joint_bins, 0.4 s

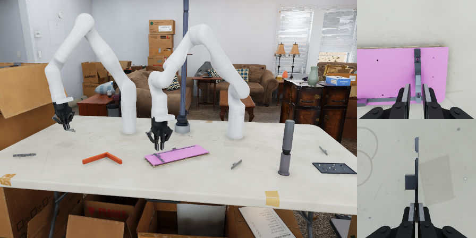R joints -61 30 -6 112 -1 44 114, 279 -625 95, -1 13 -99, 84 -53 -8, 3. L joints 48 45 7 83 -8 51 -73, 457 -53 81, 1 -2 -100, 58 -82 2, 17. Camera 1583 190 542, -95 -13 -28, -13 99 0

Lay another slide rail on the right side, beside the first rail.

157 121 126 135 102 143 87 0 110 108 113 149 122 114 159 50
